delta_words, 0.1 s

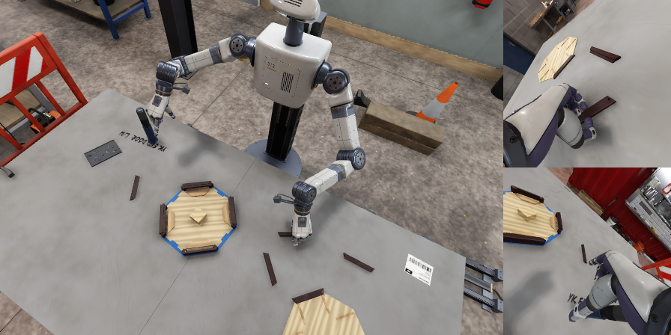R -335 845 749, 0 100 0, -48 0 -88, 72, tips 15 -12 123, 15 106 124, 6 44 74, -10 40 66, -21 39 60. L 229 1051 340, 0 100 0, -1 0 100, 8, tips 17 -30 106, 18 -62 108, 6 -44 74, -10 -40 66, -21 -39 59. Base. Camera 1048, 4 84 54, 100 -5 0

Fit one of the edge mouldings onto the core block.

R right 0 open 1t500500500i500500500m499500500r500500500l500500500 L down 1 close 4t501497499i501504498m500500497r500500498l501500498
